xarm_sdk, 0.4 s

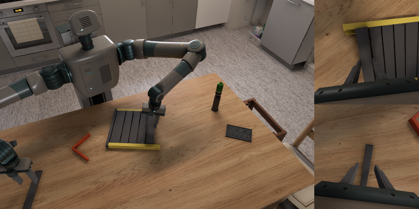R 434 -548 71, 0 0 -100, 50 87 0, 60. L 457 145 41, -8 -11 -99, -60 -79 14, 43. Base. Camera 1228 -305 1114, -59 38 -71, 56 83 -2
right.set_servo_cartesian([433.7, -547.5, 71.4, 179.9, -0.1, 149.9])
right.set_gripper_position(402)
left.set_servo_cartesian([457.2, 144.9, 41.4, 172.2, -0.2, -36.9])
left.set_gripper_position(288)
base.move(0.0, 0.0, 0.0)

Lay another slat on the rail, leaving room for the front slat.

right.set_servo_cartesian([433.6, -547.4, 71.5, 179.9, -0.1, 149.9])
left.set_servo_cartesian([457.6, 143.9, 35.8, 172.2, -0.1, -36.9])
left.set_gripper_position(223)
base.move(0.0, 0.1, 0.0)
